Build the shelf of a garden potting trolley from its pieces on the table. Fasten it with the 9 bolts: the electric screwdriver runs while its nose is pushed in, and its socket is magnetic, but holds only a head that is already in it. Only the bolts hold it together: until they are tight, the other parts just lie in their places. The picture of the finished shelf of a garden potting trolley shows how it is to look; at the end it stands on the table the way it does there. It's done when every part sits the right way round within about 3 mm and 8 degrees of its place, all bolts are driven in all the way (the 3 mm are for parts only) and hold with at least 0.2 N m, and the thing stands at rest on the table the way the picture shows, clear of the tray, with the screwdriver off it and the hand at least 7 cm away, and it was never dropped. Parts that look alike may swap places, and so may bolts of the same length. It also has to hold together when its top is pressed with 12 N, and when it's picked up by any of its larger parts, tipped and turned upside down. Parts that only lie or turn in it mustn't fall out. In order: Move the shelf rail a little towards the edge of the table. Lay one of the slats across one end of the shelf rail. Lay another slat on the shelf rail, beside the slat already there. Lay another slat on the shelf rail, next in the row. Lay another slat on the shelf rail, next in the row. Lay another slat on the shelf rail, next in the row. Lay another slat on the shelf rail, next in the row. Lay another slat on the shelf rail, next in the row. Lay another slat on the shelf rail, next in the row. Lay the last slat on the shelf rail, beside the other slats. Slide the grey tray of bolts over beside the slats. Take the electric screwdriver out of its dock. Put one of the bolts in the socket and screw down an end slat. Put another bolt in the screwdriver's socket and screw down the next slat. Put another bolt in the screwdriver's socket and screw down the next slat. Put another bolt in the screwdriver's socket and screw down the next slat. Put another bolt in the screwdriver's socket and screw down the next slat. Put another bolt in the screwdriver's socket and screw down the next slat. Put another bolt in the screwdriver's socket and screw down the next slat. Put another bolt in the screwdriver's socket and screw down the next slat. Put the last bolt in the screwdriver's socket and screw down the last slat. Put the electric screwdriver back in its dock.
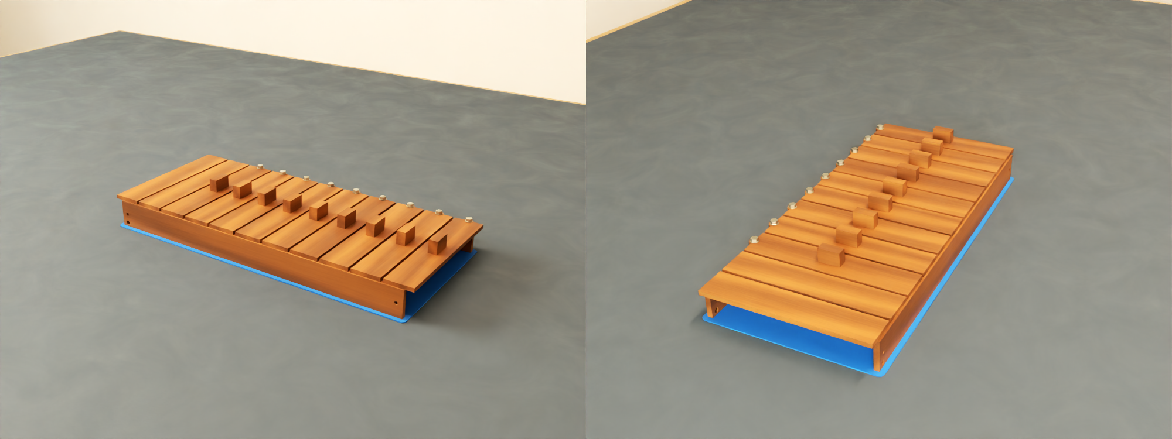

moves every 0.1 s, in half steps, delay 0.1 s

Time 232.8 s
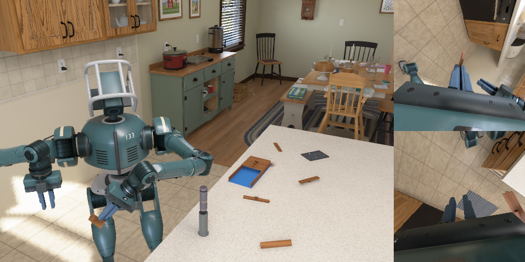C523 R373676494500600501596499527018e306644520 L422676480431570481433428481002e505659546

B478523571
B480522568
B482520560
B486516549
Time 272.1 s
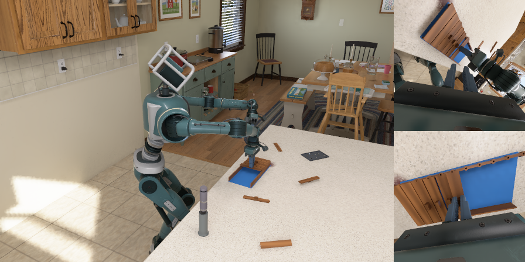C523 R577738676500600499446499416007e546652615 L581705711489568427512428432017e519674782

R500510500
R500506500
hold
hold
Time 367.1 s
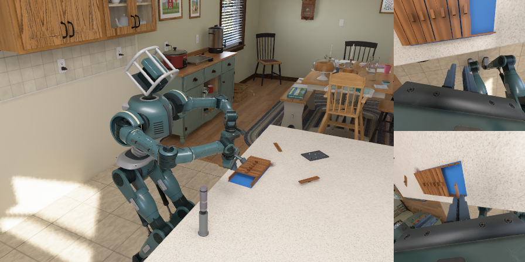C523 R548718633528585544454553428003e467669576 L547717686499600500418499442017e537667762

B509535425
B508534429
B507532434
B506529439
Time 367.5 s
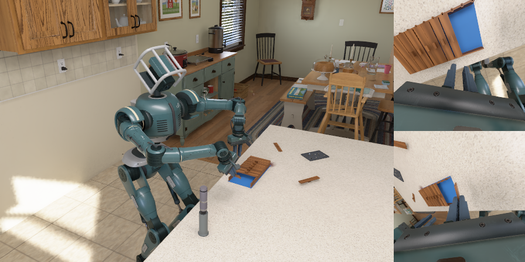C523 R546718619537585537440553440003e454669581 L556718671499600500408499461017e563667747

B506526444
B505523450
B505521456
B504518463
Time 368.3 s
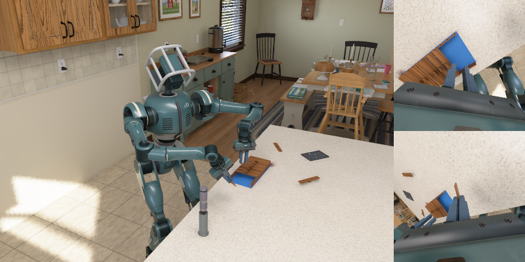C523 R539718605545585528427553456003e440669590 L561717652499600501401499484017e587667723

hold
hold
hold
hold
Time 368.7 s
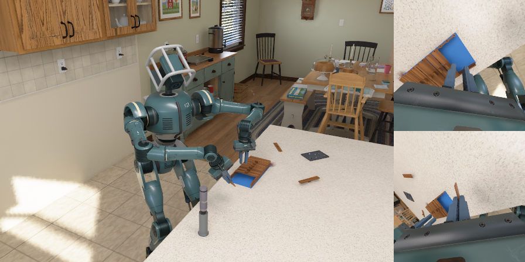C523 R539718605545585527427553456003e439669591 L561717652499600500401499485017e589667721

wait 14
R501500504 L500500500500502500500
R505500515502500498500 L500498498498510502500
R513500532505500493500 L498496498495524505500
R522502555509500486500 L497492497492542510500
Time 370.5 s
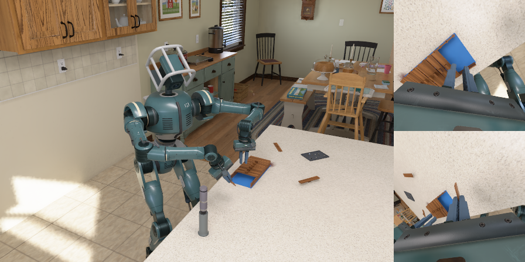C523 R540718607546584528428554457003e439669591 L561717651498600500401498490017e589667722

R530502573510500481500 L497490495490556512500
R534502581512500479500 L497490495486562513500
R530502575510500481500 L497490495484564512505
R522500557509500486500 L497490495484562510500
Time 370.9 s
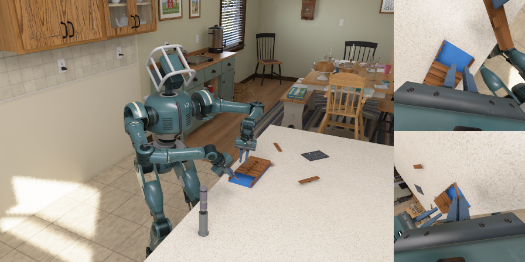C523 R546719622556575534435566461003e440674592 L560715651488599494405490530017e589666725

R513500534506500491500 L496488493484558510500
R507500515 L498488492481554508497
R503500503 L497490495481552506500
L497492497479552507500
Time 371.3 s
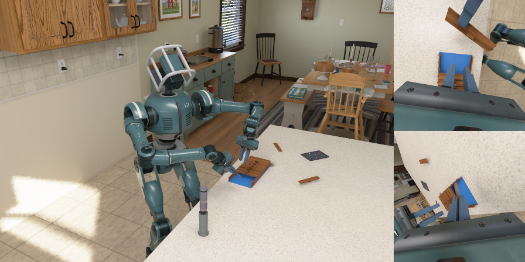C523 R548719628560571537439571464003e441677593 L560713649478597488426492567019e588667728

L497492497479552507500
L497490495477552505500
L496490493476552503500
L496492493474550503504
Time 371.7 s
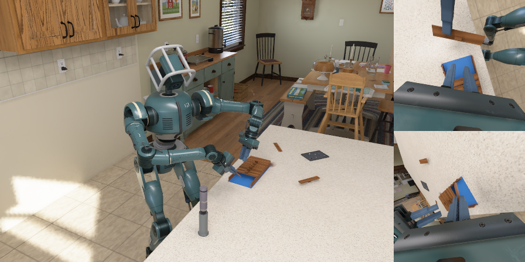C523 R548719628560571537439571464003e441677593 L560711648469594482456503590019e588667732

L499490494474550502500
L497490495472550502500e499496513
L495490495471548500500
L495490495469548500500
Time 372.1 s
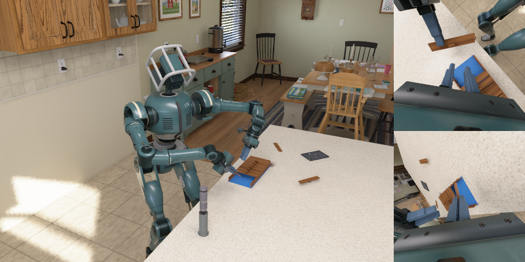C523 R548719628560571537439571464003e441677593 L559709647461589477490521597023e588667734

L497490495469548498500
L496492493469546498500
L494492493467544499503
L494492493465544499500
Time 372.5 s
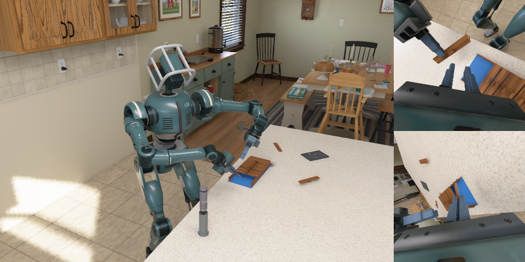C523 R548719628560571537439571464003e441677593 L559707646453584472522542588024e587668736

L494492493465544497495
L492494491464544495500
L490496492462542496500
L488498490460540494500
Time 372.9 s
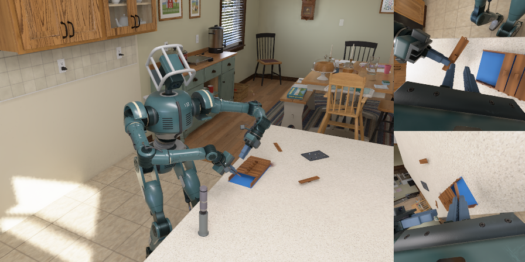C523 R548719628560571537439571464003e441677593 L557706644446577467548561563021e587669737

L485506489464536495500
L476518485477524497500
L472528482489510498504
L477524487
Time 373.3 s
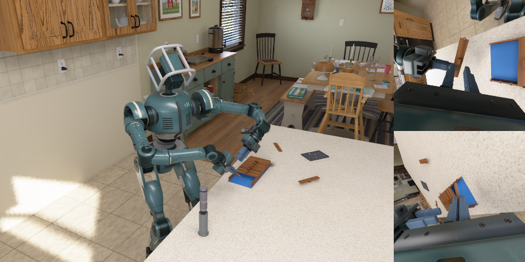C523 R548719628560571537439571464003e441677593 L554708641440571463561570537021e587672736

L486516493
L493508497500500500497
hold
L500500500
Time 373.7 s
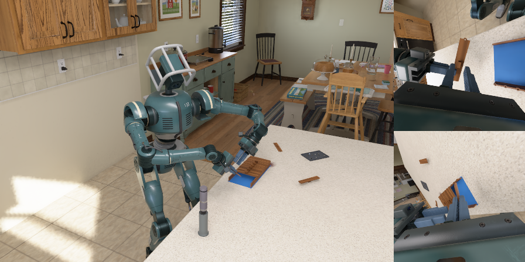C523 R548719628560571537439571464003e441677593 L551711639440571463561570536022e586674735

hold
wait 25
L495506497e503496495
L491512494
L484518491
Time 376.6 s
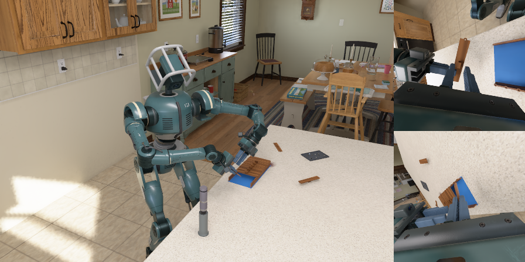C523 R548719628560571537439571464003e441677593 L550712639440571463561570537022e587674734

L479522490502500500500
L479522488
L485518489
L491514494
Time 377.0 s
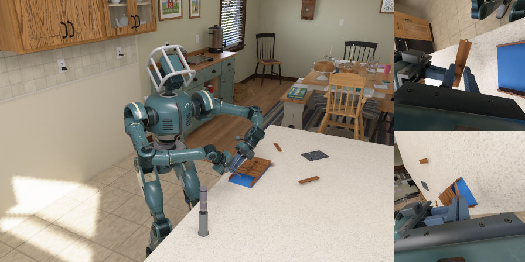C523 R548719628560571537439571464003e441678593 L546716637440572464561570537022e587675732

L495508497
L498504498
hold
hold
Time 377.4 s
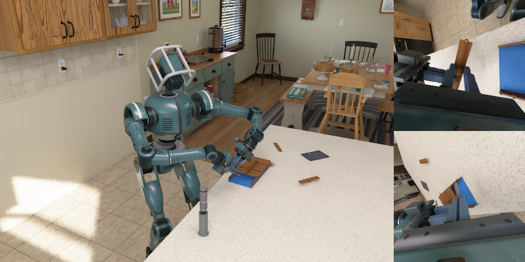C523 R548719628560571537439571464003e441678593 L545718636440571464561570537022e587676730

L500500500500500500478
hold
hold
hold
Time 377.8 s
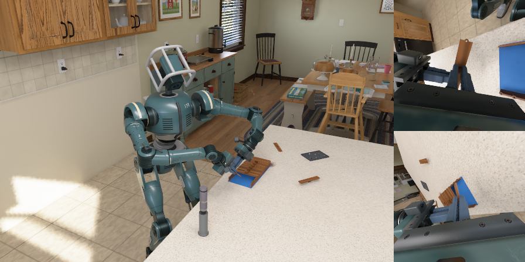C523 R548719628560571537439571464003e441678593 L545718636440571464561570537007e587677730

hold
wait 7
R500500500500500500515
R500500500500500500514
hold
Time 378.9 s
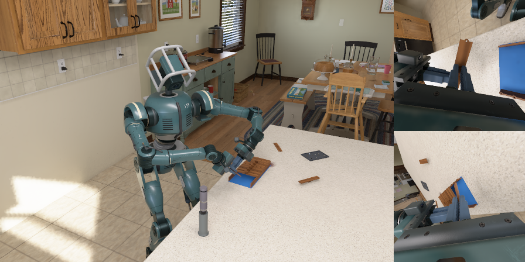C523 R548719628560571537439571464009e441678593 L545718636440571464561570537007e587677730

hold
hold
R495496497
R491488494
R479474486
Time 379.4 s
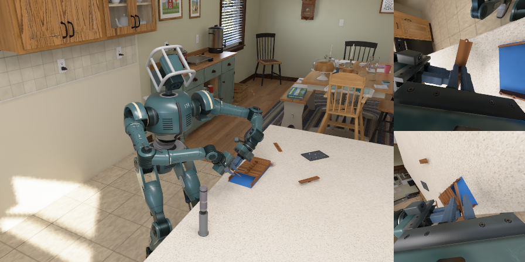C523 R548719628560571537439571464017e441678593 L545718636440572464561570537007e587677730

R468462482
R458456476
R456454477
R465462481
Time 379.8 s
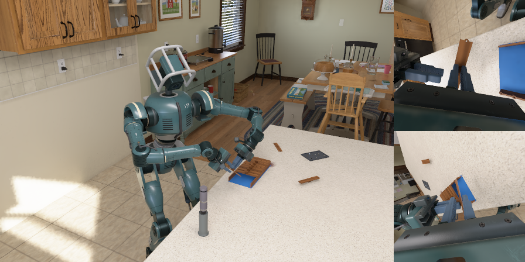C523 R542712624560571536439571464017e434674590 L545718636440571463561570537007e587677730

R477476489
R491488494
hold
R500500500
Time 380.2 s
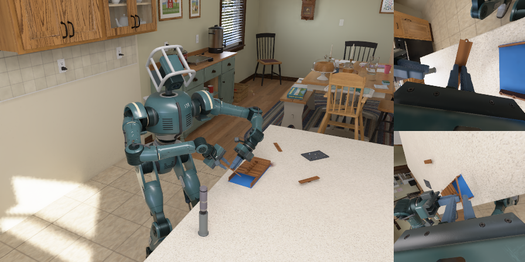C523 R536706621560571537439571464017e429672588 L545718636440571464561570537007e587677730

hold
hold
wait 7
L502500502504496501500
L502502502511490502500
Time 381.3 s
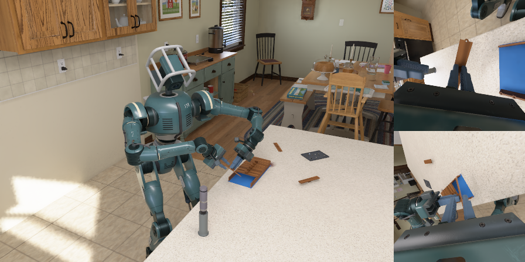C523 R536706621560571537439571464017e429672588 L545718636440572464561570537007e587677730

L507504505524476505500
L512506508535464509500
L517508511541454510500
L517510513545448509500
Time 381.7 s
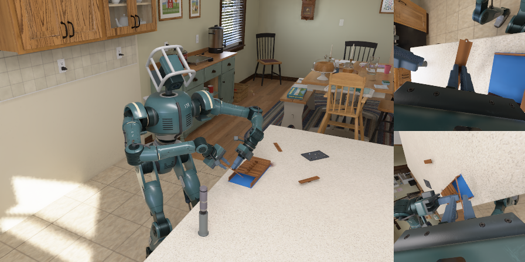C523 R536706621560571537439571464017e429672588 L547719637444575466548563561007e587676730

L517508513545446509500
L517508513542446507500
L517508513542444507500
L517508515542442507500
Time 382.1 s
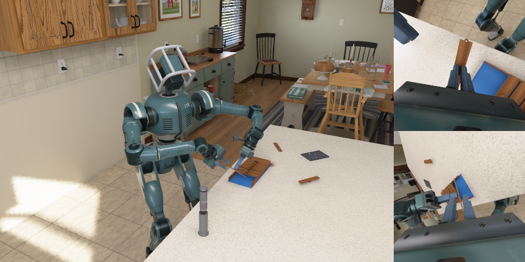C523 R536706621560571537439571464017e429672588 L551721640451582471515541590007e587673731

L517506513540440506500
L517506513538440506500
L517508513536440505500e502486500
L517508513536438505500
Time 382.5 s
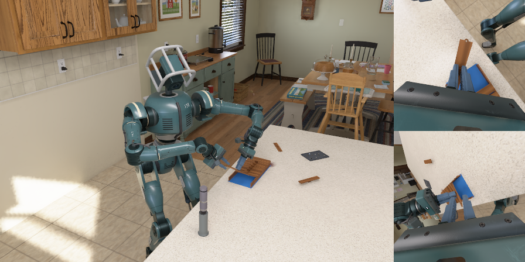C523 R536706621560571537439571464017e429672588 L554722643458588476472513595007e588672731

L517508513533438503500
L517510513533438501500
L517508515531436502500
L517506513529436500500
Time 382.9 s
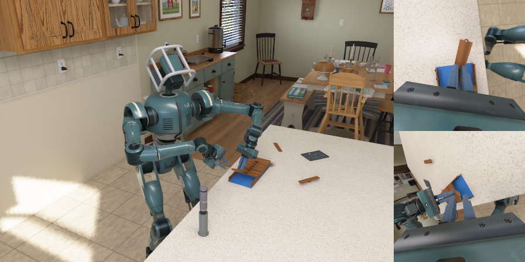C523 R536706621560571537439571464017e429671588 L557724646466592481433491574007e588670731

L519506512529434500500
L517508511526436498500
L517508511526434497500
L517508513524434497500
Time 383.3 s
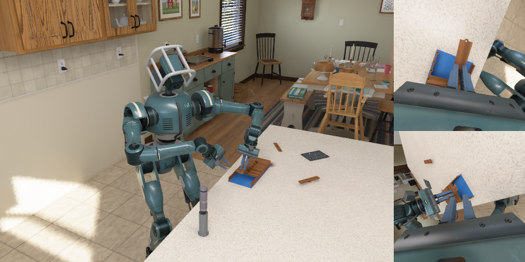C523 R536706621560571537439571464017e429671588 L561725649474596485408480533007e588669730

L519506512522432495500
L519506514522432495500
L517506513519432494500e501492496
L517506513517432492500
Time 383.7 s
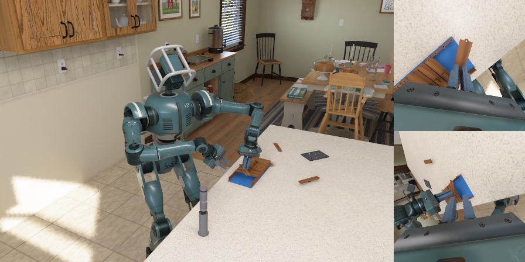C523 R536706621560571537439571464017e429671588 L564726651483598491403481482007e588669730

L517504513514430491500
L517506515514430491500
L517506513512432491500
L517506511510436492500
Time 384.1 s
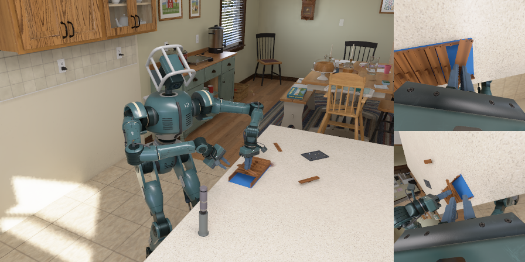C523 R536706621560571537439571464017e429671588 L568727654493600496423492436007e588668729

L512506510509450492500
L509504506505466493500
L505502503501480496500
hold
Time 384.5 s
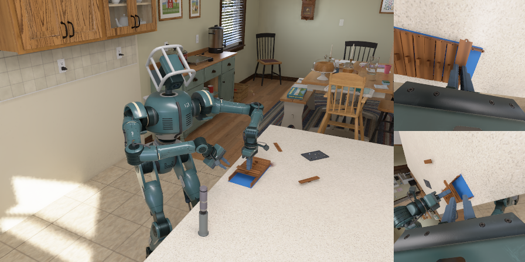C523 R536706621560571537439571464017e429671588 L570729655499600499448499415007e588669728

hold
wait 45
L500502500
L497506503
L491514506502502500500
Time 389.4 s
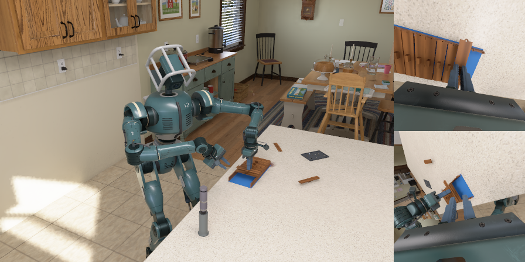C523 R536706621560571537439571464017e429671588 L570729655499600499449499414007e588669729

L484526510502504500500
L480534510500504502500
L484534510
L489528506500502500500
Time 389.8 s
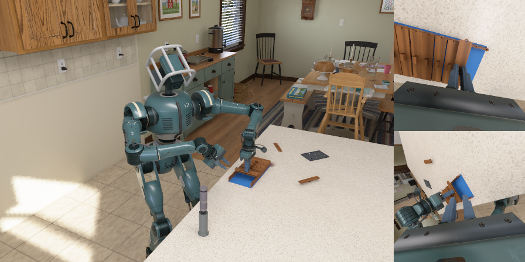C523 R536706621560571537439571464017e429671588 L567733657499600500447499415007e588670729

L495520503
L498516500
L502510500
L502506500
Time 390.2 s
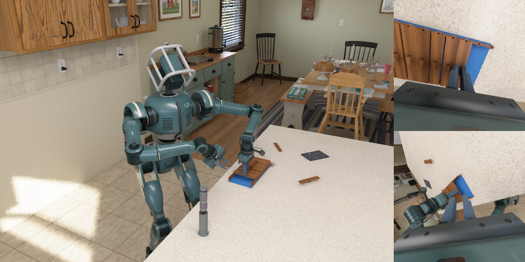C523 R536706621560571537439571464017e429671588 L566738658499600500447499415007e588672729

L500504500
hold
hold
hold
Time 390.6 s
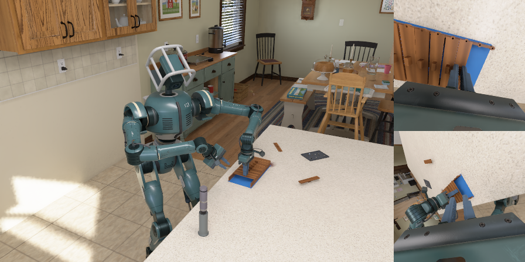C523 R536706621560571537439571464017e429671588 L566739657499600499447499415007e588672729

hold
hold
hold
hold
hold
L498502498
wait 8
L498502498500500500514
L498502498500500500510
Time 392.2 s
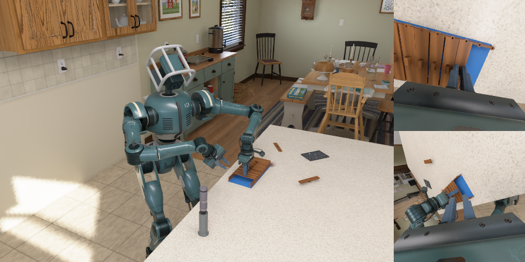C523 R536706621560571537439571464017e429671588 L566739657499600500447499415007e588672729

hold
hold
L500496502
L500488502
L502476500
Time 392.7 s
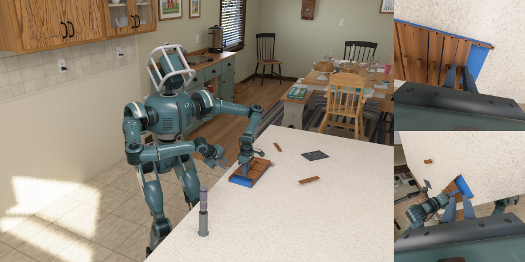C523 R536706621560571537439571464017e429671588 L566739657499600500447499415017e588672728

L505460497e504480501
L507448494
L509456494
L509472494
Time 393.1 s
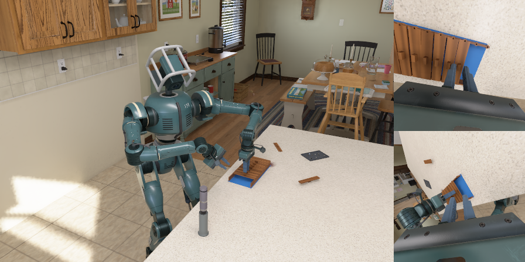C523 R536706621560571537439571464017e429672588 L567732657499600499447499415017e588669729

L505488497
hold
L500500500
hold
hold
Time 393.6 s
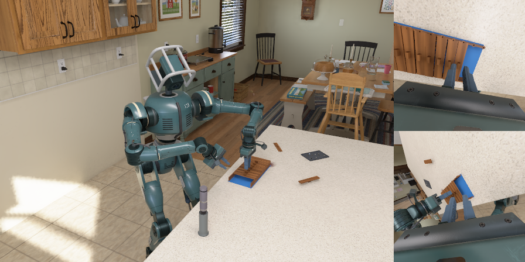C523 R536706621560571537439571464017e429672588 L568728656499600500447499415017e588668728

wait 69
L506500499500498500504
L518500496501494496500
L539502492504484489504
L565504486508474480500
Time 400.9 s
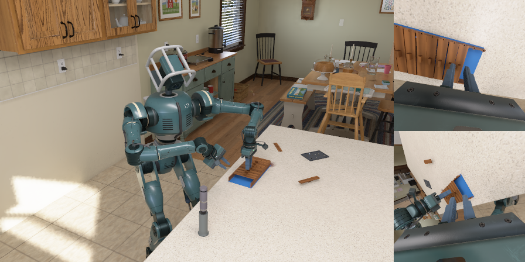C523 R536706621560571537439571464017e429672588 L570728656501600500450501414021e588668728

L586504482508466472504
L598504479507460468500
L601504476505458466504
L601504476502460463500
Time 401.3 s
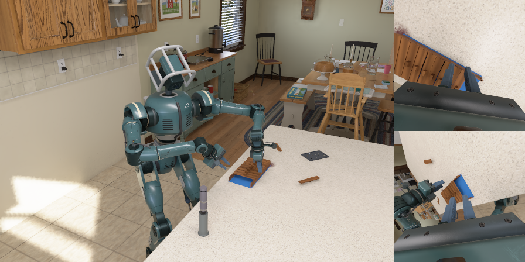C523 R536706621560571537439571464017e429672588 L588729652520598509475514404029e588669722

L602504478500462461504
L605504482498462462500
L603504482496462460504
L602502478493464459500
